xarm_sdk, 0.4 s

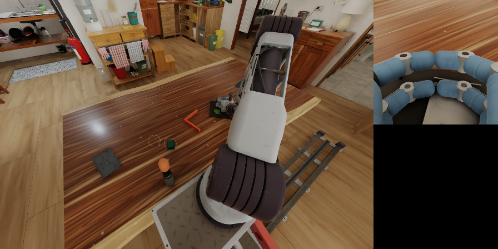R 728 -479 795, 82 -43 -38, -48 -87 -5, 0, tips 18 -7 130, 18 6 130, -18 8 130, -18 -9 130. Base. Head -34 50. Camera 270 147 1388, 53 -36 -77, -56 -83 0
arm.set_servo_cartesian([728.5, -479.1, 794.5, -172.0, -67.5, -36.3])
arm.set_gripper_position(0)
arm.move_thumb(18.4, -7.4, 129.9)
arm.move_index(18.4, 6.3, 129.8)
arm.move_middle(-18.4, 8.5, 130.5)
arm.move_ring(-18.4, -9.2, 130.3)
base.move(0.0, 0.0, 0.0)
head.move(-34.1, 50.0)

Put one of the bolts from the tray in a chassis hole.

arm.set_gripper_position(18)
arm.move_thumb(18.4, -9.4, 130.9)
arm.move_index(18.4, 9.3, 130.8)
arm.move_middle(-18.4, 9.5, 130.5)
arm.move_ring(-18.4, -10.2, 130.3)
base.move(0.0, -0.1, 0.0)
